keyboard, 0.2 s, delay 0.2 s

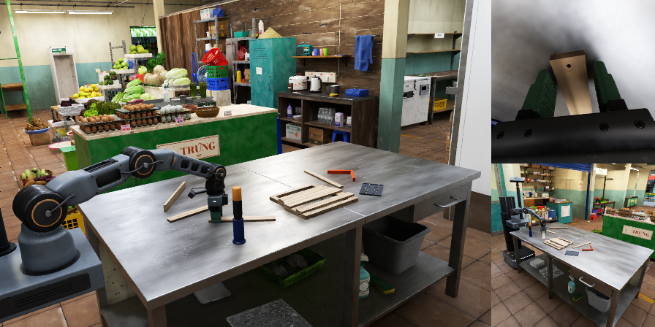R -141 639 1443, -1 100 -1, 3 1 100, 48. Base. Camera 1415, -1 28 96, 100 4 0

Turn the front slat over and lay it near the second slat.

> a5 r15 s1 q1 z8
